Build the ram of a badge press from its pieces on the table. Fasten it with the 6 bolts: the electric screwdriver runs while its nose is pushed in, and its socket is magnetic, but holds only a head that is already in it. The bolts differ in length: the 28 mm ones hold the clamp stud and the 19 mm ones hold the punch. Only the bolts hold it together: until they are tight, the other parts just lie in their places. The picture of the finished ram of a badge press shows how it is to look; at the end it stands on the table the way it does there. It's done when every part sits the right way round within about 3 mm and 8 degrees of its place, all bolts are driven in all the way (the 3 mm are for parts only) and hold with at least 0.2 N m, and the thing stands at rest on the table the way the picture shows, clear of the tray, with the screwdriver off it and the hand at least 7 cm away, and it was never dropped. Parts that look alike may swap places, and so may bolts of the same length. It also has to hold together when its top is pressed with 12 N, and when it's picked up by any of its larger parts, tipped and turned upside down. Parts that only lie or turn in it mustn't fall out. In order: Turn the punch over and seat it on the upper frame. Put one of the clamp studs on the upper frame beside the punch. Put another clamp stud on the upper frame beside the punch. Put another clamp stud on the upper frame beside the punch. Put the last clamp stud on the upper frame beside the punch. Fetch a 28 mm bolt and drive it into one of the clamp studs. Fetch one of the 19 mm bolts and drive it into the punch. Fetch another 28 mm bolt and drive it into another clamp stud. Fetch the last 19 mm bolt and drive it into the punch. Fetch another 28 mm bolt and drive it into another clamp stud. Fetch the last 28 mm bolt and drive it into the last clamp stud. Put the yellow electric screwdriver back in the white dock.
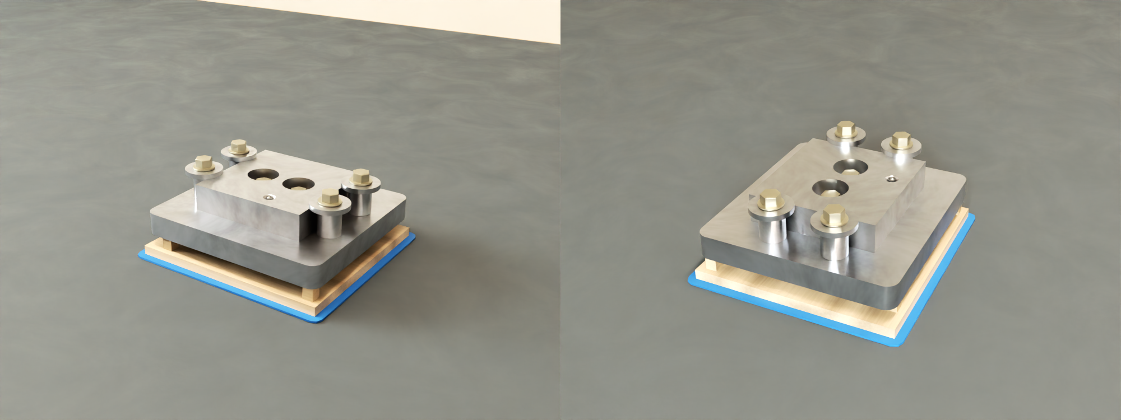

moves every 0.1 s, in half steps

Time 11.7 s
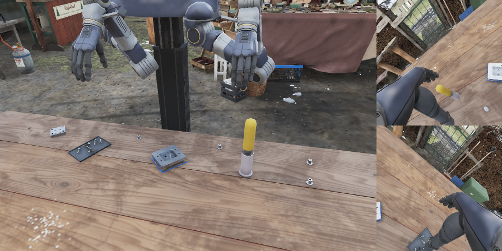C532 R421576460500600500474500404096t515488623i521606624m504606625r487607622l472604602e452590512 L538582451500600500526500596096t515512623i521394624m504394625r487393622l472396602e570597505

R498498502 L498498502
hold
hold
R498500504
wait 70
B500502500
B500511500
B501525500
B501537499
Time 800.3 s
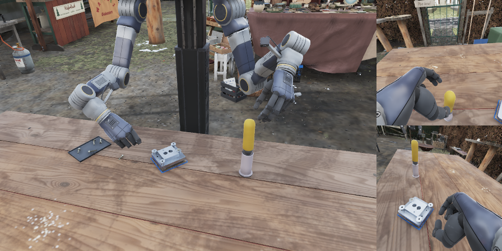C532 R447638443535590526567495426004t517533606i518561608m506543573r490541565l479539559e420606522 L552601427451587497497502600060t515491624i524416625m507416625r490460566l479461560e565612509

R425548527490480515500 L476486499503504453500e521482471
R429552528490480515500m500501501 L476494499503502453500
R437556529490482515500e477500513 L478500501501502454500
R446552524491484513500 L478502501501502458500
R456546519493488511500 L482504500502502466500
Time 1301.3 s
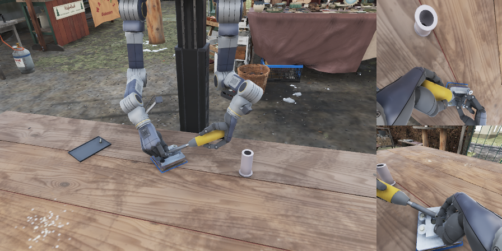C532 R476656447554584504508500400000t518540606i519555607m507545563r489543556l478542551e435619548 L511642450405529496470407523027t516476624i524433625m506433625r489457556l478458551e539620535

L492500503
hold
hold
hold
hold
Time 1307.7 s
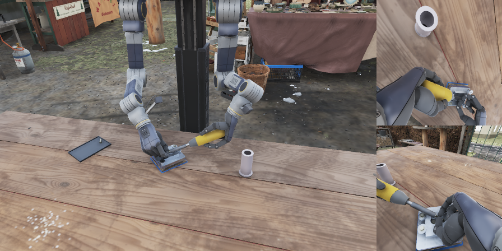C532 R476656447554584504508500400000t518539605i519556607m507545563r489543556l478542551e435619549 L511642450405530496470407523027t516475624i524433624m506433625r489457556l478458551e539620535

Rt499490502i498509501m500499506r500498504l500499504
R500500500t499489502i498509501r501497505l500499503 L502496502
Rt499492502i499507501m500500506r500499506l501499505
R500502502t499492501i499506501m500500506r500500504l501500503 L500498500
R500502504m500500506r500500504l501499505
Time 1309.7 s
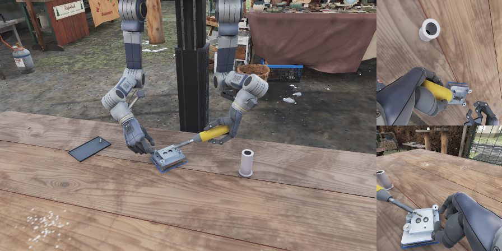C532 R462648445558582507512500401010t517529606i518565608m506544574r490540566l479539560e433618545 L516637451405531497469408524027t516475624i522432625m505433625r489457556l478458551e539620532

R443494497502494496500m500500501 L502458502491512495500
R443498499501492494500 L486456500485522492500
R441500495501492494500 L470456497478534486500
R441500495501494494500e471486473 L457456495474540483500
R441502495501494494500 L451458498472544483500
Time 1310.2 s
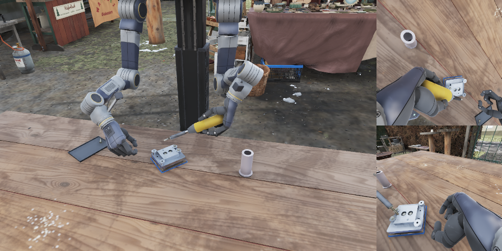C532 R446648444561578512518500402010t517529606i518565608m506544574r490540566l479539560e427615539 L509626450411543516470418549027t516475624i522432625m505433625r489457556l478458551e538620525

R443504497500494496500 L452460500470544483500
R447508496500494496500 L454462499470544483500
R449510498502494496500t500499500i500501500 L454464499468544484500
R449510498502496496500 L451466498468544484500
R453508495502496496500 L449468498470544481500
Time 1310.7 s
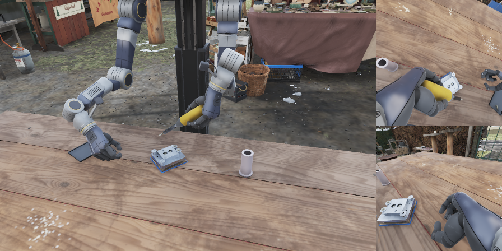C532 R433650443564576515523500403011t517529606i518565608m506544574r490540566l479539560e420611532 L498618450428561533483439577027t516475624i522432625m505433625r489457556l478458551e536618516

R465506496500496496500 L448470502470544481500
R478504499500498498500 L450470504470544483500
R492502501 L450470506470544483500
L452470506470544483500
L452474504470544483500
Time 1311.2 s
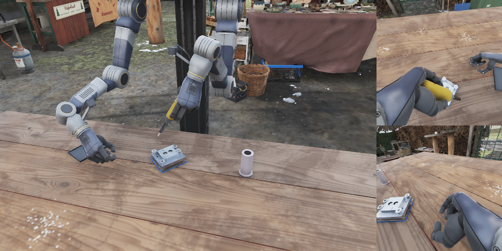C532 R428651442565574517525500403011t517529606i518566608m506544574r490540566l479539560e417608528 L484611451460584537515466593027t516475624i522432625m505433625r489457556l478458551e533615507

L452476502470544483500
R500500502 L452478502470544481500
L452478504470544481500
L452480504470544483500
L452482504470544483500t502470489
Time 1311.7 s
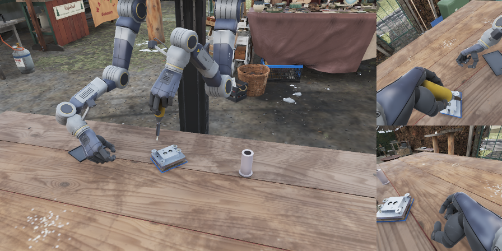C532 R427652442565574517525500403011t517529606i518566608m506544574r490540566l479539560e417608528 L471607450489597521549487586027t516475624i522432625m505433625r489457556l478458551e528611499

L454488505470542483500
L459494507474538485500
L468502506481530488500
L478508505485520494500
L490514503492510499500
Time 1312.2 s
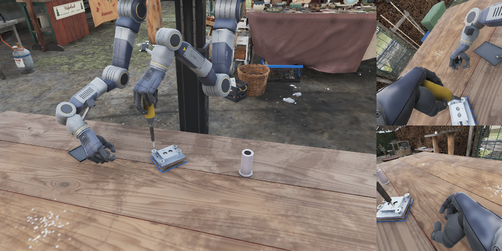C532 R427652442565574517525500403011t517529606i518566608m506544574r490540566l479539560e417608528 L463607450504600504570495571027t516475624i522432625m505433625r489457556l478458551e526608496

L498514504498504500500
L502510502
L504506502
L502502502i499515495
hold
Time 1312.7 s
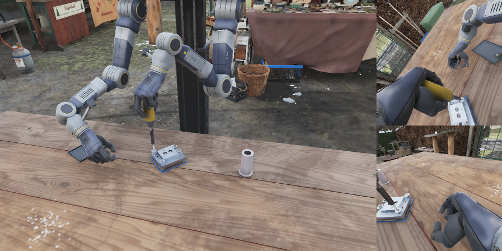C532 R427652442565574517525500403011t517529606i518566608m506544574r490540566l479539560e417608528 L462611450504600503571495570027t516475624i522432625m505433625r489457556l478458551e527610498

L502496502
hold
L502496502i498515496
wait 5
Lt501470489
hold
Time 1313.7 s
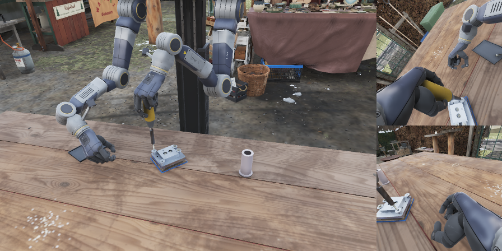C532 R427652442565574517525500403011t517529606i518566608m506544574r490540566l479539560e417608528 L462611450504600503571495570027t516475624i523432625m506433625r489457556l478458551e527610498

hold
hold
Lt502470489
hold
hold
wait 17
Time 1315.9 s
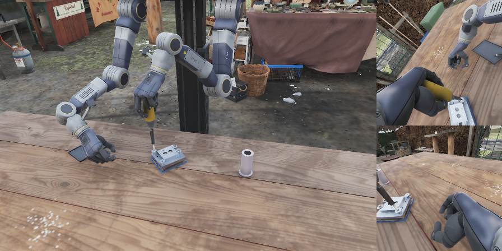C532 R427652442565574517525500403011t517529606i518566608m506544574r490540566l479539560e417608528 L462611450504600503571495570027t515475624i523432625m506433625r489457556l478458551e527610498

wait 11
Li499516495
hold
hold
hold
Lt503470489
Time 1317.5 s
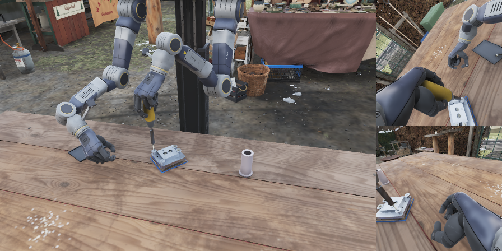C532 R427652442565574517525500403011t517529606i518566608m506544574r490540566l479539560e417608528 L462611450504600503571495570027t515475624i524433625m506433625r489457556l478458551e527610498

hold
hold
Lm500512495
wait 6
Li497516495
hold
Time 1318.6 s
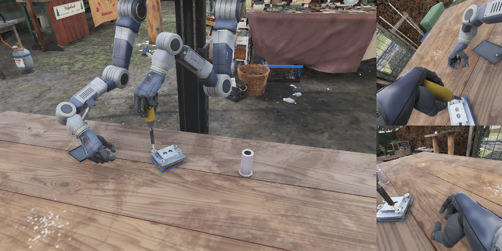C532 R427652442565574517525500403011t517529606i518566608m506544574r490540566l479539560e417608528 L462610450504600503571495570027t516475624i524433625m506433625r489457556l478458551e527610498

hold
hold
hold
hold
hold
hold
hold
hold
hold
hold
hold
Lm500512496
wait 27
Lm500513495
hold
hold
hold
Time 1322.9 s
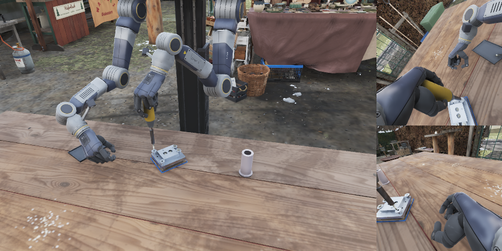C532 R427652442565574517525500403011t517529606i518566608m506544574r490540566l479539560e417608528 L462611450504600503571495570027t516475624i523433625m506433625r489457556l478458551e527610498

hold
hold
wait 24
L502498500
hold
L502498498500500498500
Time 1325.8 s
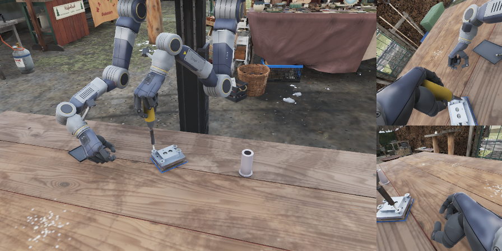C532 R427652442565574517525500403011t517529606i518566608m506544574r490540566l479539560e417608528 L462611450504600503571495570027t516475624i523433625m506433625r489457556l478458551e527610498

hold
hold
L500500504
L500502502
L502502502
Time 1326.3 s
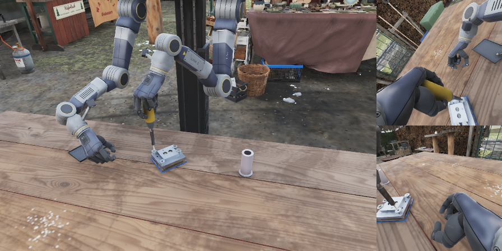C532 R427652442565574517525500403011t517529606i518566608m506544574r490540566l479539560e417608528 L462611450505600503571495570027t516475624i523433625m506433625r489457556l478458551e527610498

L502502502
L502502502
L502500504
hold
hold
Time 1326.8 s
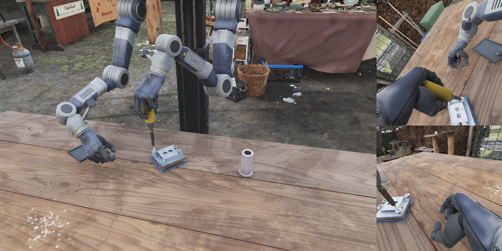C532 R427652442565574517525500403011t517529606i518566608m506544574r490540566l479539560e417608528 L462612450505600503571495570027t516475624i523433625m506433625r489457556l478458551e528610498

hold
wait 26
Lt502470490
hold
Li499515495
hold
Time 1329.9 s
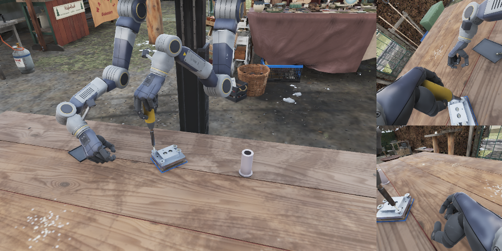C532 R427652442565574517525500403011t517529606i518566608m506544574r490540566l479539560e417608528 L462612450505600503571495570027t516475624i523433625m506433625r489457556l478458551e528610498

hold
hold
hold
hold
Lt503470489
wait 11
L500498502
L500492500
L500488500
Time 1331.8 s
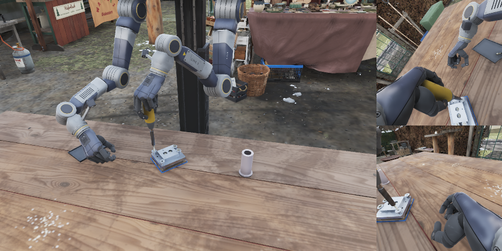C532 R427652442565574517525500403011t517529606i518566608m506544574r490540566l479539560e417608528 L462612450505600503571495570027t516475624i524433625m506433625r489457556l478458551e527610498

hold
L500494502
L500498502
L500502502
L502504502
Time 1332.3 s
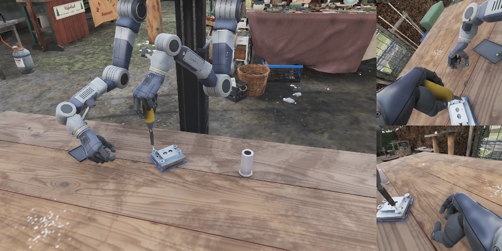C532 R427651442565574517525500403011t517529606i518566608m506544574r490540566l479539560e417608528 L462611450505600503571495570027t516475624i524433625m506433625r489457556l478458551e527610498

L502504502
hold
hold
hold
Li497515495
hold
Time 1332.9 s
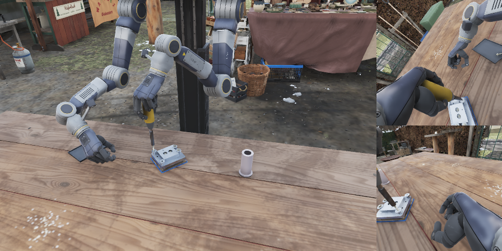C532 R427652442565574517525500403011t517529606i518566608m506544574r490540566l479539560e417608528 L462612450505600503571495570027t516476624i524433625m506433625r489457556l478458551e527610498

Lt503470489
hold
hold
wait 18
Lt502470490
hold
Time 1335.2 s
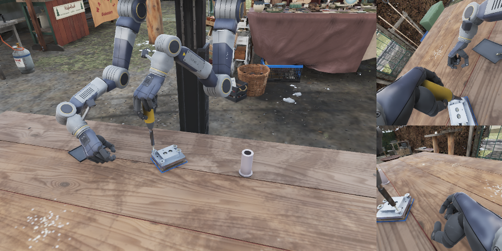C532 R427651442565574517525500403011t517529606i518566608m506544574r490540566l479539560e417608528 L462612450505600503571495570027t516476624i523433625m506433625r489457556l478458551e527610498

hold
hold
Li499515495
hold
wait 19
L502498502
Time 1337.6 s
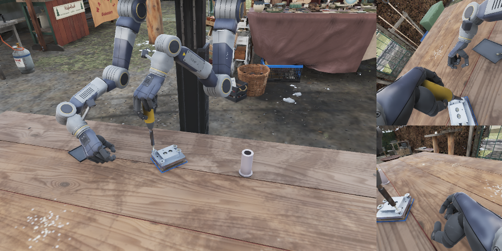C532 R427651442565574517525500403011t517529606i518566608m506544574r490540566l479539560e417608528 L462612450505600503571495570027t516476624i524433625m506433625r489457556l478458551e527610498

L502492500
L502490500
L502490500
hold
L502498502
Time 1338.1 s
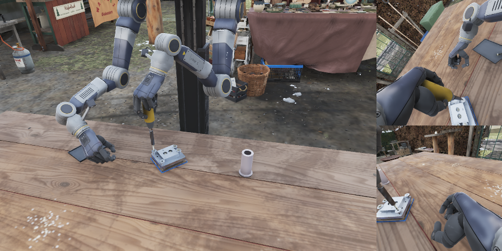C532 R427652442565574517525500403011t517529606i518566608m506544574r490540566l479539560e417608528 L462611449505600503571495570027t516476624i524433625m506433625r489457556l478458551e527610497

L502502502
L500506502
L500504502
hold
hold
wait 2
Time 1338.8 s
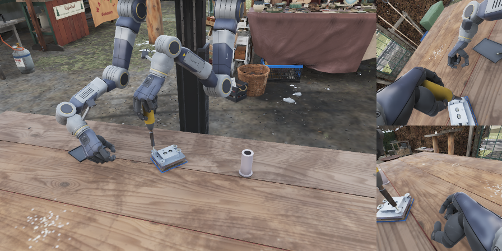C532 R427652442565574517525500403011t517529606i518566608m506544574r490540566l479539560e417608528 L462613449505600503571495570027t516476624i524433625m506433625r489457556l478458551e528610498

hold
hold
hold
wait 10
Lm500513494
hold
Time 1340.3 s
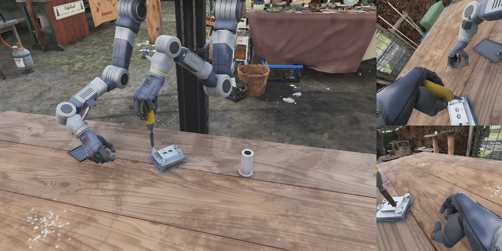C532 R427652442565574517525500403011t517529606i518566608m506544574r490540566l479539560e417608528 L462613449505600503571495570027t516476624i524433625m506433625r489457556l478458551e528610498

hold
hold
hold
hold
hold
Lt503469489
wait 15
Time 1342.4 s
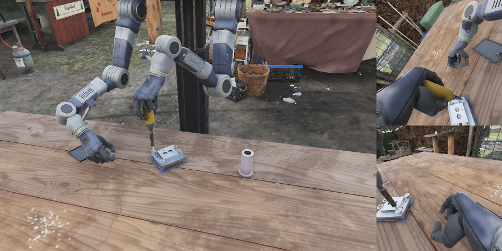C532 R427652442565574517525500403011t517529606i518566608m506544574r490540566l479539560e417608528 L462613449505600503571495570027t517476624i524433625m507433625r489457556l478458551e528610498

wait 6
Lm499513495
hold
hold
hold
hold
L502498502
L502502500
L504506500
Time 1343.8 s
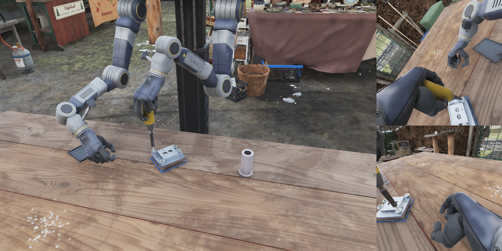C532 R427652442565574517525500403011t517529606i518566608m506544574r490540566l479539560e417608528 L462613449505600503571495570027t517476624i524433625m506433625r489457556l478458551e528610498

L506506497
L509506493
L513502490
L513498490
L513498490
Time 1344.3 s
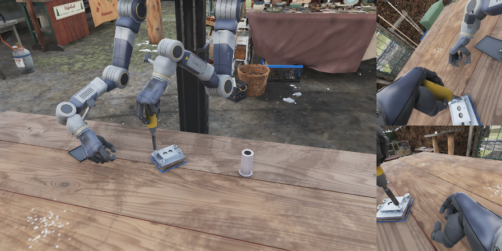C532 R427652442565574517525500403011t517529606i518566608m506544574r490540566l479539560e417608528 L464615447505600503571495570027t517476624i524433625m506433625r489457556l478458551e529611499

L511500493
L508504497
L504504502
L502504502
L500502502
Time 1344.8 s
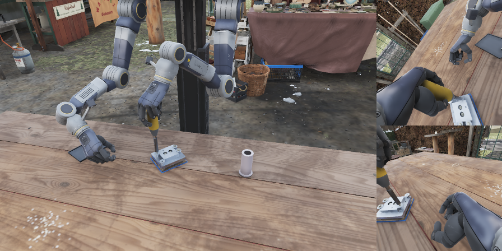C532 R427652442565574517525500403011t517529606i518566608m506544574r490540566l479539560e417608528 L466617446505600503571495570027t517476624i524433625m506433625r489457556l478458551e530611500

hold
hold
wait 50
Li497515496
hold
hold
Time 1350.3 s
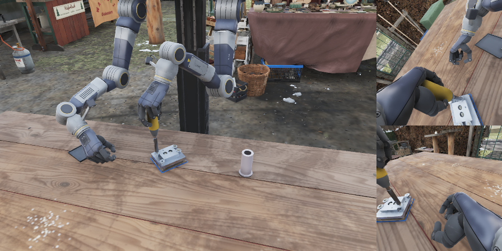C532 R427652442565574517525500403011t517529606i518566608m506544574r490540566l479539560e417608528 L465617446505600503571495570027t517476624i523433625m506433625r489457556l478458551e530611500

hold
L500500502
L500504502
L500506502
hold
L502506502i498515495
L502508502
